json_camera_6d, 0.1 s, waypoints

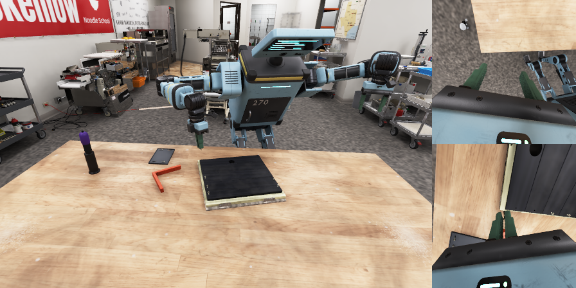R -74 7 1030, 9 91 40, 53 30 -79, 6. L 739 -172 1056, -1 88 47, -94 -16 29, 71. Base. Camera 594, 1 -88 -47
{"right": {"position": [-0.074, 0.007, 1.030], "rotation": [0.842, -0.281, 0.461, 0.533, 0.296, -0.793], "gripper": 0.006}, "left": {"position": [0.739, -0.172, 1.056], "rotation": [-0.330, 0.442, -0.834, -0.944, -0.162, 0.288], "gripper": 0.071}, "base": [0.000, 0.000, 0.000]}

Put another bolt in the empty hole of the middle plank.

{"right": {"position": [-0.024, 0.012, 1.015], "rotation": [0.753, -0.298, 0.586, 0.655, 0.250, -0.714], "gripper": 0.000}, "left": {"position": [0.738, -0.171, 1.056], "rotation": [-0.330, 0.441, -0.835, -0.944, -0.162, 0.287], "gripper": 0.071}, "base": [0.000, 0.000, 0.000]}
